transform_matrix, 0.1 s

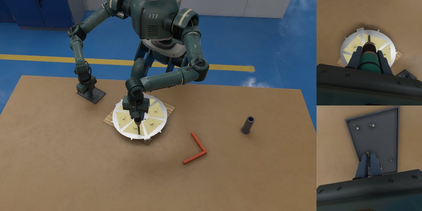R 492 -137 16, 1 0 -100, -100 -3 -1, 8. L 556 269 196, 1 0 -100, 42 -91 0, 36. Base. Camera 1065 728 1173, -50 -34 -80, -56 83 0
right matrix: 0.034 -0.999 0.007 0.492 -0.999 -0.034 -0.004 -0.137 0.004 -0.007 -1.000 0.016; gripper: 0.008
left matrix: 0.907 0.420 0.006 0.556 0.420 -0.907 -0.001 0.269 0.005 0.004 -1.000 0.196; gripper: 0.036
base: 0.000 0.000 0.000

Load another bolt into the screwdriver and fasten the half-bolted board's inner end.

right matrix: 0.034 -0.999 0.006 0.492 -0.999 -0.034 -0.004 -0.137 0.005 -0.006 -1.000 0.014; gripper: 0.000
left matrix: 0.907 0.421 -0.001 0.556 0.421 -0.907 0.001 0.269 0.000 -0.001 -1.000 0.191; gripper: 0.022
